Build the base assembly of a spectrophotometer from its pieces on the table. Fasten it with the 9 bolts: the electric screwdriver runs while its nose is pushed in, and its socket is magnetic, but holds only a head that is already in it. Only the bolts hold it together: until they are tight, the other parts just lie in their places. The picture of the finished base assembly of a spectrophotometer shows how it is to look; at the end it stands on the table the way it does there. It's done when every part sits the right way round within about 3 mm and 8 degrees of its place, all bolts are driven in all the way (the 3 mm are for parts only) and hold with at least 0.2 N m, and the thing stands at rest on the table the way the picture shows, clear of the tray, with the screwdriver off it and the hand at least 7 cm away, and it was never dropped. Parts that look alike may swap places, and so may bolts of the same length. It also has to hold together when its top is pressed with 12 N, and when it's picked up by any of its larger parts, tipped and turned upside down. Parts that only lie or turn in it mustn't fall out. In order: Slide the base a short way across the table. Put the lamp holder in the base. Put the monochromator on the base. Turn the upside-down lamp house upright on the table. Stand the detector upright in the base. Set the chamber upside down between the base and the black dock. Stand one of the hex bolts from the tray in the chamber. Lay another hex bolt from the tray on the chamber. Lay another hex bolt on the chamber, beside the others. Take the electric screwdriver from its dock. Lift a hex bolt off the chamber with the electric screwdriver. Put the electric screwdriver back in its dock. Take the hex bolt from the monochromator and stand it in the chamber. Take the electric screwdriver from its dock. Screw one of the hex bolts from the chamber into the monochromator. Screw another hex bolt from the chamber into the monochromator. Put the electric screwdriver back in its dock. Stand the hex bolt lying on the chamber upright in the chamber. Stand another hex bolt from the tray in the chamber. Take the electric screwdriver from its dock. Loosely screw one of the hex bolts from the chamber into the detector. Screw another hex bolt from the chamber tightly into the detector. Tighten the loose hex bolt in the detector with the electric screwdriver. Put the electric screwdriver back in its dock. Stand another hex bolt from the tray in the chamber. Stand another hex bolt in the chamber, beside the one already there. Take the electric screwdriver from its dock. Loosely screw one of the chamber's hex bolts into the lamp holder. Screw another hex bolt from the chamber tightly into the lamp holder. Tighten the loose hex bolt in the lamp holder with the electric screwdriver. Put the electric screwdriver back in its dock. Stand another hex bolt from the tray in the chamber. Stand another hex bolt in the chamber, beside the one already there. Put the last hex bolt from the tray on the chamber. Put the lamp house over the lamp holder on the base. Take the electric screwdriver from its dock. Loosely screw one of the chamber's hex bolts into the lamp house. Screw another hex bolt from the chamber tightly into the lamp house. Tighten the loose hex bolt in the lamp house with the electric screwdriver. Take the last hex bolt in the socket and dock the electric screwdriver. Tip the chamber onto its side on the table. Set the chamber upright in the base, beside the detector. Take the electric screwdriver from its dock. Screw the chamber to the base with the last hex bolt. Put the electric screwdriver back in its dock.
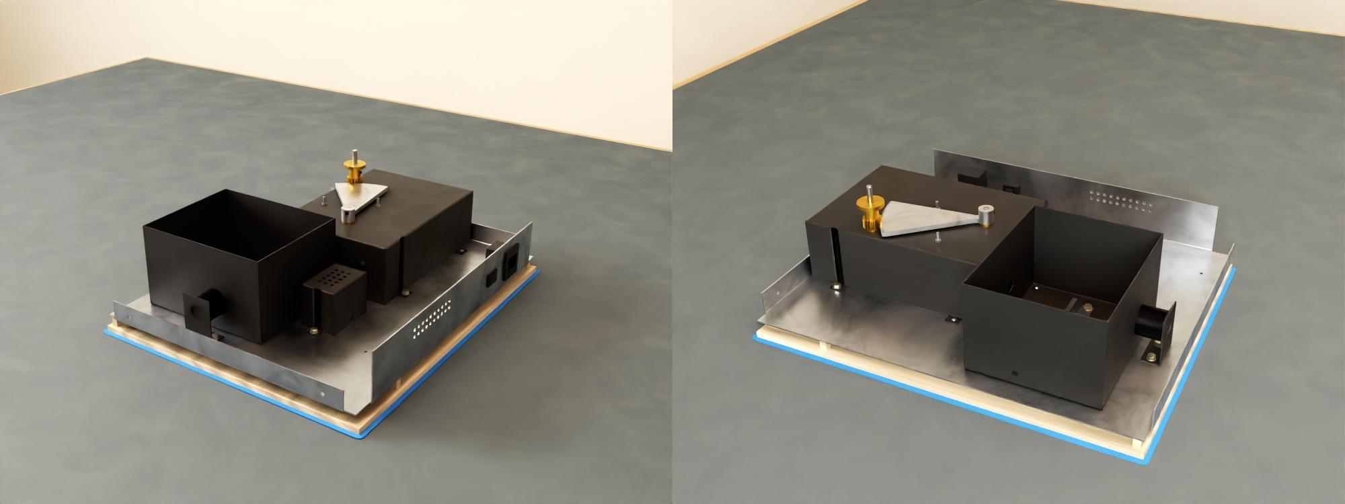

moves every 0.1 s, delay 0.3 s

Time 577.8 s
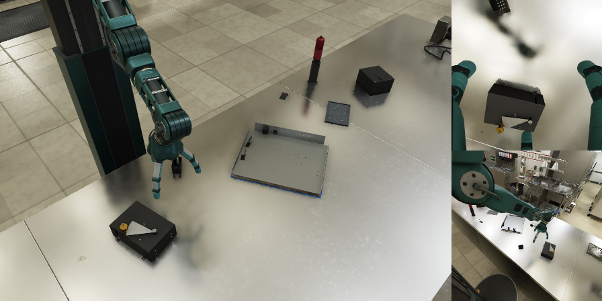C544 R457696428500600500565500424148t500416653i573542653m427542653e437613467

R500500500
hold
hold
hold
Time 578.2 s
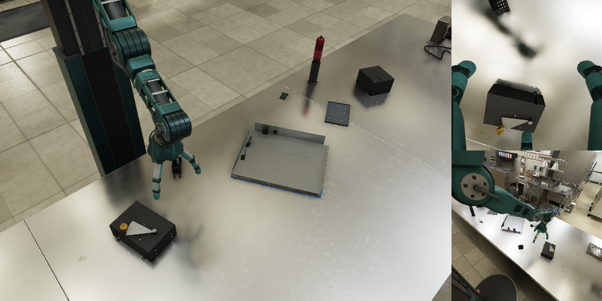C544 R457696428500600500565500424148t500416653i573542653m427542653e437614467

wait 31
R501500501500499500500t500503500i498499500m502499500
R504501504501494500500t500504501i495497502m505497502
R508503509501487500500t500512504i484491505m516491505
R514505514502480500500t500522504i471484505m529483505
R518506519503474500500t500523503i469482503m531482503
